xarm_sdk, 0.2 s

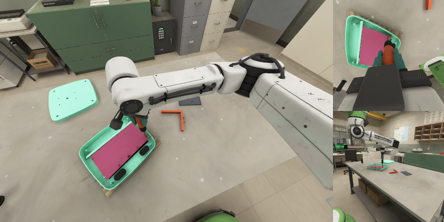R 754 196 955, -1 1 -100, -50 -87 0, 30. Base. Head -20 56. Camera 509 171 1363, 52 -19 -83, -34 -94 0
arm.set_servo_cartesian([753.6, 195.8, 954.7, -179.8, 0.6, -29.9])
arm.set_gripper_position(272)
base.move(0.0, 0.0, 0.0)
head.move(-19.9, 56.1)

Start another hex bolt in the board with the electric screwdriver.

arm.set_servo_cartesian([753.6, 195.3, 955.8, -179.9, 0.4, -29.9])
arm.set_gripper_position(0)
